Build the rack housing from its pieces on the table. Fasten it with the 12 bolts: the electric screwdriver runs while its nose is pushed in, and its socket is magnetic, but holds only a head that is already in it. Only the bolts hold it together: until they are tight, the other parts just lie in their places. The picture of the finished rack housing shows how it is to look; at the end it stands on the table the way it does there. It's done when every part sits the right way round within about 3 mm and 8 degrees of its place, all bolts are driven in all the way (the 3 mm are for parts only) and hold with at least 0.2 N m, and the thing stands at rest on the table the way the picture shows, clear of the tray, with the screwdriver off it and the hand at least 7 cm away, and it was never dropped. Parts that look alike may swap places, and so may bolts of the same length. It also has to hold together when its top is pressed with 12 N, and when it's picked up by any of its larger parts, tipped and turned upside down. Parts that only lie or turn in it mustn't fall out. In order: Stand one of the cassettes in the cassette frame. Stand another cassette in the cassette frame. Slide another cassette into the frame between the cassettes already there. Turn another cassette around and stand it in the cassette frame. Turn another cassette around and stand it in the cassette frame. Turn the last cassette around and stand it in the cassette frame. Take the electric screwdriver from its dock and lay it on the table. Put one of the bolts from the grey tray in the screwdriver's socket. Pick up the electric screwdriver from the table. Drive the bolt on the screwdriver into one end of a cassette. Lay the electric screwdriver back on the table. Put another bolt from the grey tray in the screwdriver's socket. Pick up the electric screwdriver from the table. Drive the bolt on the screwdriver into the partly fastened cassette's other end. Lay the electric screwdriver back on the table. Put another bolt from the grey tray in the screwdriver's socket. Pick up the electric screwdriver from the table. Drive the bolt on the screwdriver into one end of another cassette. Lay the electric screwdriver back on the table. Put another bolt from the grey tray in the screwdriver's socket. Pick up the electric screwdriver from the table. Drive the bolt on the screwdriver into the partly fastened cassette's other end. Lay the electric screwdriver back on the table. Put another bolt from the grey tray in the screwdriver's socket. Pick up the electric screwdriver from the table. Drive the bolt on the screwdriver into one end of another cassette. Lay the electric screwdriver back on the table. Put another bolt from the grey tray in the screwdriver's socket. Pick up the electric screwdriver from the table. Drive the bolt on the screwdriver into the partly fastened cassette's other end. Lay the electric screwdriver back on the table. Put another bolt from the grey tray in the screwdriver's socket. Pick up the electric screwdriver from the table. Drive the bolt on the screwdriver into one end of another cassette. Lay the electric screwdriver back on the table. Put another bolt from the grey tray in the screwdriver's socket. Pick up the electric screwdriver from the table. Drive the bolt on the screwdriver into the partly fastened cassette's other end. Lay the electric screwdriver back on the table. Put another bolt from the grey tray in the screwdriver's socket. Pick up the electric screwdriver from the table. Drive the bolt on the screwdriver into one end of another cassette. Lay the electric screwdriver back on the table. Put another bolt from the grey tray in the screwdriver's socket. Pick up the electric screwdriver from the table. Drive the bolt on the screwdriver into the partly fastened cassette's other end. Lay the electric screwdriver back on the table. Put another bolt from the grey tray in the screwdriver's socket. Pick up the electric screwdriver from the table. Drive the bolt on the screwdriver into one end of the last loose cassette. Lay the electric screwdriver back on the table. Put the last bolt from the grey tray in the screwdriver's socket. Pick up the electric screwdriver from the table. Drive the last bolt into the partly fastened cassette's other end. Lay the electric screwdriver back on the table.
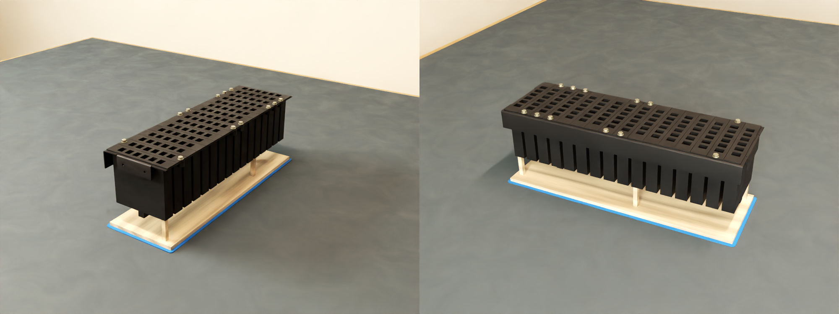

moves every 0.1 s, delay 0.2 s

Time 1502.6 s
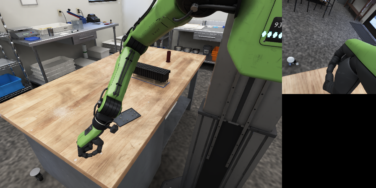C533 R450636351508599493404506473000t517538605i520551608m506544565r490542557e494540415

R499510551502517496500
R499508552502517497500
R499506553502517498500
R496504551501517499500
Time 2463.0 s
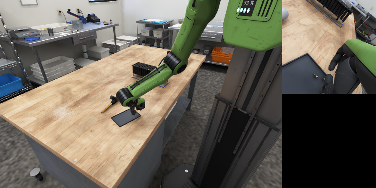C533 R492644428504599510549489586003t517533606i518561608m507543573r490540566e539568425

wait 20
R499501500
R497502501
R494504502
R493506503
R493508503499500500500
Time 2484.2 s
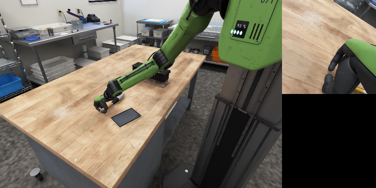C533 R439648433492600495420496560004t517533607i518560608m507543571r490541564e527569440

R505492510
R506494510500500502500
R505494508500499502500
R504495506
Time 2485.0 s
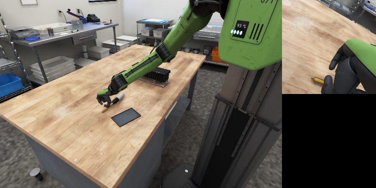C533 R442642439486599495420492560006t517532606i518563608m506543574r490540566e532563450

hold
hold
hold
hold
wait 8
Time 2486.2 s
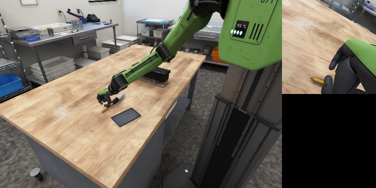C533 R443642440486599495420492560006t517532606i518563608m506543574r490540566e532563451

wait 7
Ri500501501
Rt501495506i499506508m500500506
Rt501485515i498520516m499505525
Rt500469517i504534515m499530544
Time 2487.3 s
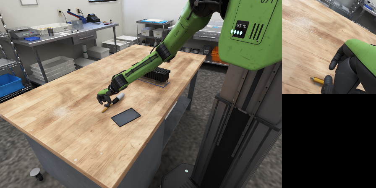C533 R443642440486599495420492560007t517531607i518563608m506543574r490540566e532563451

Rt498466511i503532508m501552542
Rt499474502i502520500m501552524
Rt498487499i504506500m501535506
Rt498494498i504503499m500517500
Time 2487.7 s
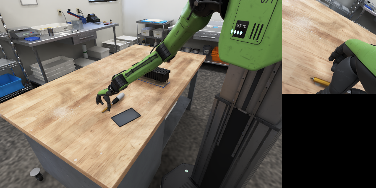C533 R443642440486599495420492560079t517497625i520601625m506581624r490540566e532563451

hold
hold
Ri500501500
hold
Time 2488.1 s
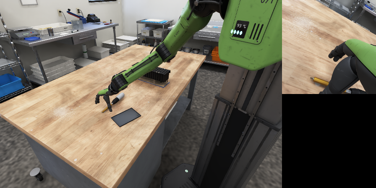C533 R443642440486599495420492560096t515488623i524605624m506606625r490540566e532563451

hold
hold
hold
R500499500
R500493500e500494501
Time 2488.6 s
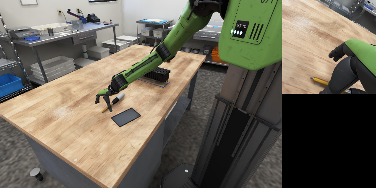C533 R443642440486599495420492560096t515488623i524606624m506606625r490540566e532563451

R501485500e500485500
R500479500e500478500
R500478500e500478499
R500481500e500481500
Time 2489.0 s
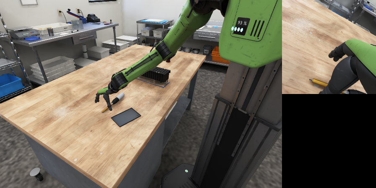C533 R443638440486599495421492560096t515488623i524606624m506606625r490540566e532560451

R500488500
hold
hold
hold
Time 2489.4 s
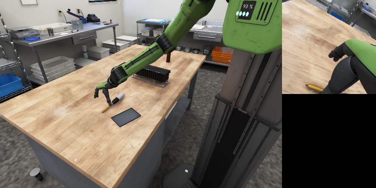C533 R443631440486599495420492560096t515488623i524606624m506606625r490540566e532552451

hold
hold
hold
R500500500
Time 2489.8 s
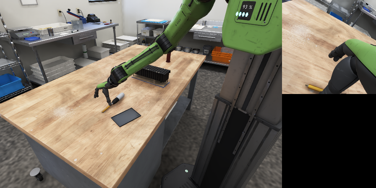C533 R443631440486599495421492560096t515488623i524606624m506606625r490540566e532552451

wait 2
Rt500505502i500498501m500498500
R502500506499499501500t500513502i500490501m500490500
R505502515497498503500t500514501i500488501m500488500
R510504524495497504500i500488500m500488500
R514506530493496504500t500508499i500489500m500488500
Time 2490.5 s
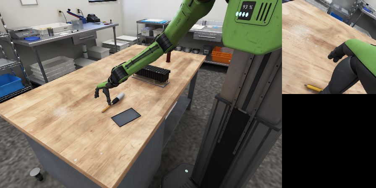C533 R443631441485599494420491559087t515497625i524599626m506600625r490540566e532551452

R516506532492496503500t500511500i500488500m500488500
R516506531491496502500t500507500i500491500m500490500
R518504530491496501500t500505500i500496500m500495500
R521503529490496500500m500499500
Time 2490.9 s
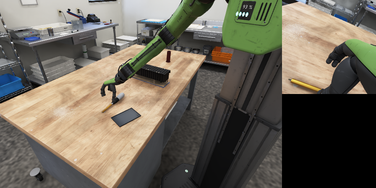C533 R449633453481597483417493556059t515510624i524584626m506585625r490540566e535544460

R522503526491497499500t500507500i500498500m500498500r500500498
R521503523492498499500t500507499i500497499m500497499r500500497
R516505517494499500500t500499500i500499500m500499500r500500499
R512509513496500501500t500497500r500500502
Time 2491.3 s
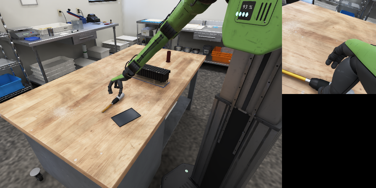C533 R458635465482593469414501552050t515515624i524580626m506581625r490540565e538537466

R507514507498500502500
R504518503500500503500
R501518500501501503500t500499500
R500516499502501502500
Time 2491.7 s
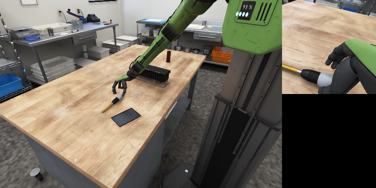C533 R462639469481591463414502551051t515514624i524580626m506580625r490540566e540540464

R500513498
R500509499501501501500
R500505499
R500502499
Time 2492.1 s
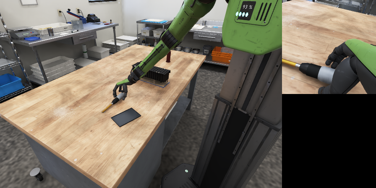C533 R463646469478591465414499552052t515513624i524580626m506580625r490540566e539548458

hold
hold
hold
Rt500505500i500495500m500495500
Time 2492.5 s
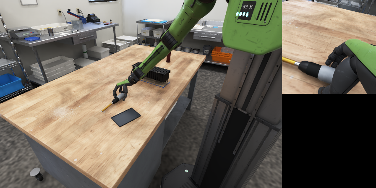C533 R463647470478591466415499552052t515513624i524580626m506580625r490540566e539549457

hold
Rt500505500i500495500m500495500
Rt500504500i500494500m500495500
Rt500504500i500494500m500495500
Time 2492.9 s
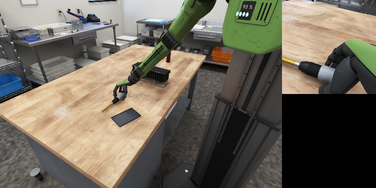C533 R463647469478591466415499552044t515517624i524576626m506576625r490540566e539549457

Rt500504500i500494500m500495500
Rt500504500i500499500m500495500
Rt500504500m501500500
Rt500504500
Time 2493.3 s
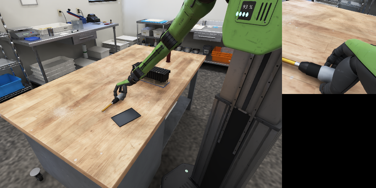C533 R462647469478591466415499552034t515522624i524571626m506571626r490540566e539549457

Rt500504500
Rt500501499i500497499m500498499
Rt500505499i500494499m499495499r500500499
Rt501509498i499493498m499493498r500500497
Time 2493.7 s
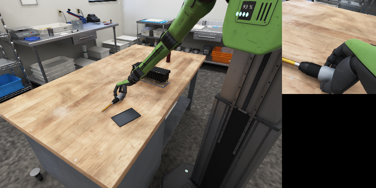C533 R462646469478591466415499552032t515525625i524572626m507571626r490540566e539549457

Ri499493499
Rt501510498m500496499r500500497
Rt501512497m500496499r500500497
Rt502518495i499491498m500493498
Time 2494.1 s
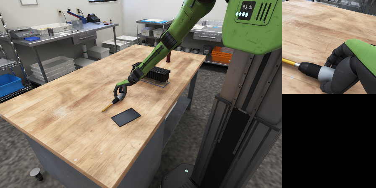C533 R462647469478591466415499552030t515525624i524570625m506569625r490540563e539549457

Rt502520494i499490497m500492497r500500497
Ri499489497m500491497
Rr500501497
Rm500492498
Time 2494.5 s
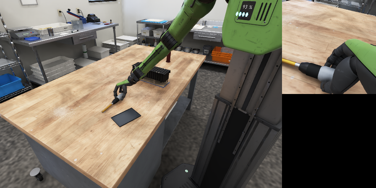C533 R462647469478591466415499552028t515526624i524569625m506568625r490540559e539549456

Rt502520495
Rr499501499
hold
Rr500501499
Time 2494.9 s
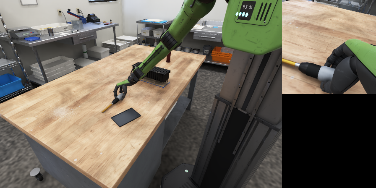C533 R462647469478591465415499552028t515526624i524569625m506568625r490541557e539549456

Rt502520494r500501499
hold
hold
hold
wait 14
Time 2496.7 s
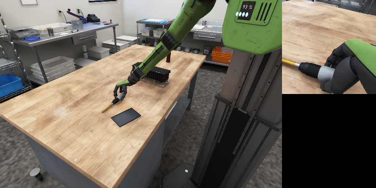C533 R462647469478591466415499552028t515526624i524570625m507568625r490543556e539549456

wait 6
R500496500
R499489500499500499500
R498480500499500498500
R499470500499500496500
R498467500499496497500
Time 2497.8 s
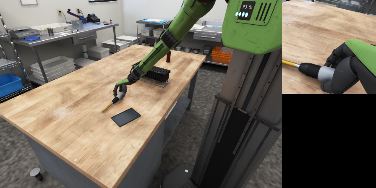C533 R462644469479591465415500552028t515526624i524570625m507568625r490543556e539547458

R493471501501487501500
R489474502502479504500
R489475502502477506500
R491474501503477506500
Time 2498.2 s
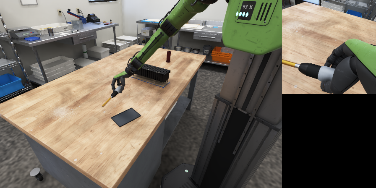C533 R460632470485592464409502541028t515526624i524570625m507568625r490543556e538534468

R492473500503477506500
R493472500502477506500
R495472500502477506500
R496473500502478505500
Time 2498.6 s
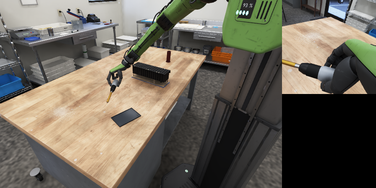C533 R456621470490593463401492507028t515526624i524570625m507568625r490543556e533528470

R497475500502481505500
R498479499501485504500
R500484499501490503500
R501490499500494502500
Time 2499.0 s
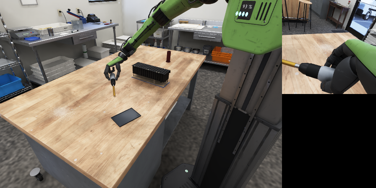C533 R455610470494593464404485476028t515526624i524569625m507568625r490543556e527522471

hold
hold
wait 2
B500500499
R501499502 B500500494
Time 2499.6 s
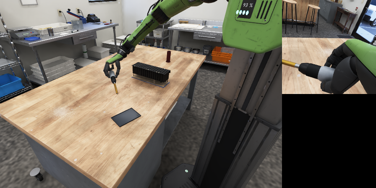C533 R455607470495593464407483469028t515526624i524569625m507568625r490543556e526519471

R504500507500501500500 B500500484
R510501516499502499500 B500500471
R516502523499504499500 B500500459
R519502526499504500500 B500500449
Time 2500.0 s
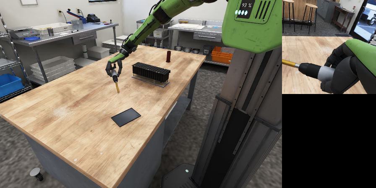C533 R459607476494593465405483473028t515526624i524570625m507568625r490543556e528520472

R520501523499504500500 B500500441
R519501519499504500500 B500500434
R517500514499503500500t503520494 B500500429
R515499511499502500500 B500500424
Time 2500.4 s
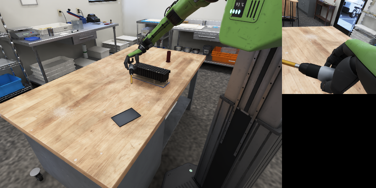C533 R487608505486593466402483495028t515526624i524569625m507568625r490543556e547523480

R512500508499502500500 B500500422
R509500505 B500500422
R504499502500501500500 B500500424
R499498499 B500500427
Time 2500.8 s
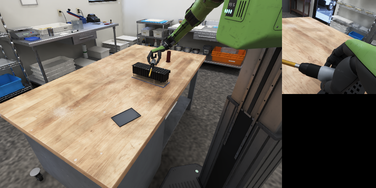C533 R527608529477592469404483521028t515526624i524569625m507568625r490543556e574525486

R494498497500499500500 B500500432
R489498496500498500500 B500500440
R484498495500498499500 B500500449
R479498494501497499500 B500500458
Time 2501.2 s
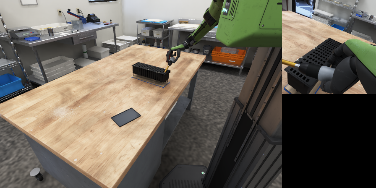C533 R561608538472593475410483540028t515526624i524569625m507568625r490543556e599526487

R476498494501496500500 B500500468
R473497494501496500500 B500500480
R470496493500496500500
R470496492500496500500
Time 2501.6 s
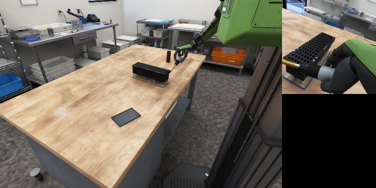C533 R572608539470593478413483546028t515526624i524569625m507568625r490543556e614523486

R476496493501496500500
R486497496
R494498498
hold
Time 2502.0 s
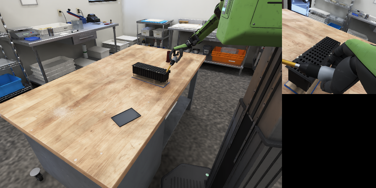C533 R562607537472593477411483542028t515526624i524570625m507568625r490543556e614520488

hold
hold
hold
hold
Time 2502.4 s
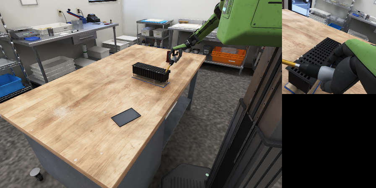C533 R561607536472593478411483542028t515526624i524569625m507568625r490543556e613519488

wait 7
R500497499t503521494
R500491499
R500482499e500484500
R500475499e500477500
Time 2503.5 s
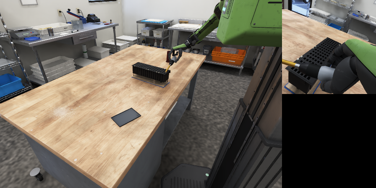C533 R561606536472593478411483542028t515526624i524570625m507568625r490543556e613519488

R500473499e500474500
R500474499e500475500
R500478499e500479499
R500486499
